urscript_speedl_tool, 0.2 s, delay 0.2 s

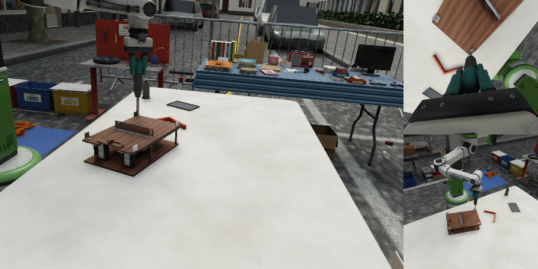R -222 249 1244, -1 100 0, -87 -1 -49, 33. Base. Camera 1266, 2 36 93, 100 -7 0

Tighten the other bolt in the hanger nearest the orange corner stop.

speedl(in_tool([0.000, 0.000, 0.000, 0.00, 0.00, 0.00]), a=5)
rq_move(255)
set_base([0.000, 0.000, 0.00])
